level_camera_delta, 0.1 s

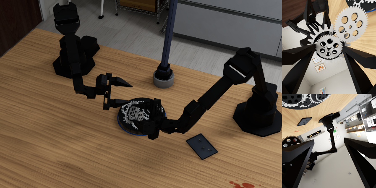R -63 1069 1156, 98 17 3, 4 -39 92, 65. L -38 1052 1026, -81 22 55, -7 89 -45, 57. Camera 1231, -1 68 73, 100 1 0

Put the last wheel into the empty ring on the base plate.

R469498476497523489501 L484487519506491517495
